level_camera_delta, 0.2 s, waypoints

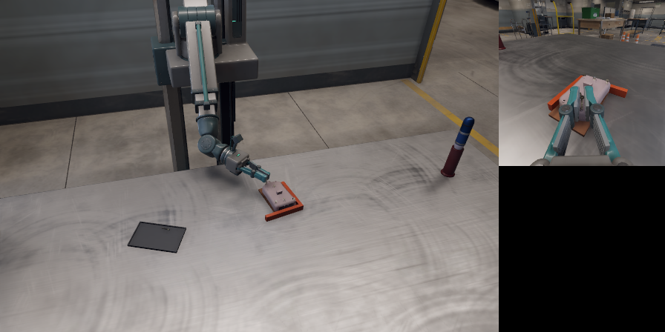R 57 819 996, 81 12 -57, -57 -5 -82, 6. Base. Camera 888, 1 62 79, 100 -1 0

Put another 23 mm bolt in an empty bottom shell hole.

R500501501500500500494 B500500500
